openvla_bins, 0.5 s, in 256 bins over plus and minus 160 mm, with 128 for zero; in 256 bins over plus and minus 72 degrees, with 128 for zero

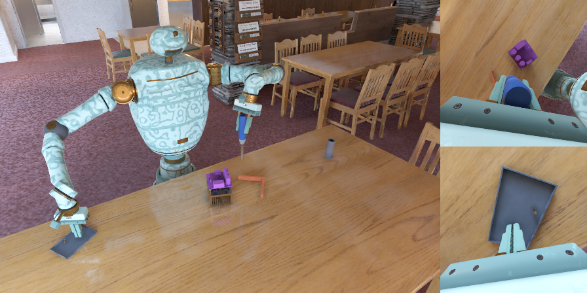R -564 347 1203, 1 86 52, -100 4 -3, 3. L 94 -74 1287, -20 94 26, -77 -32 55, 32. Base. Camera 930, -2 -85 -52

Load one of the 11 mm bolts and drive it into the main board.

161 96 124 134 146 124 1 73 142 97 128 128 128 0 128 128 128
